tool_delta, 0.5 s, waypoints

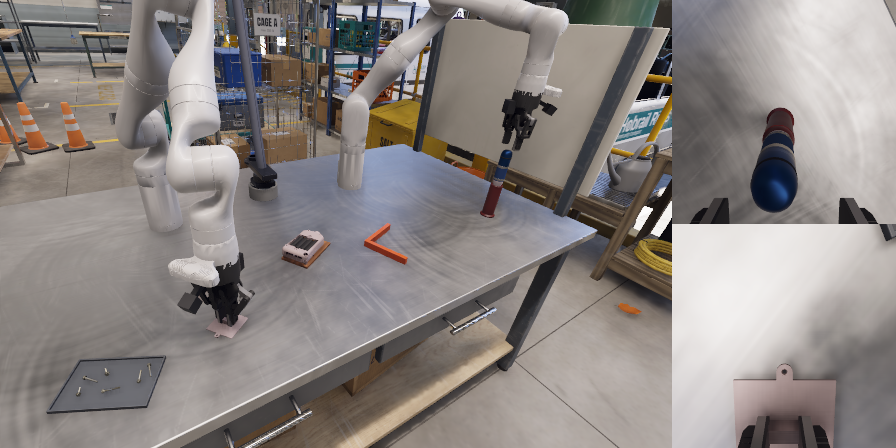R -192 518 493, 0 100 0, -94 0 35, 17. L 559 289 1027, 0 100 0, 3 0 -100, 63. Camera 554, 3 52 86, 100 -6 0

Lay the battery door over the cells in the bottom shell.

R495499469500500500493
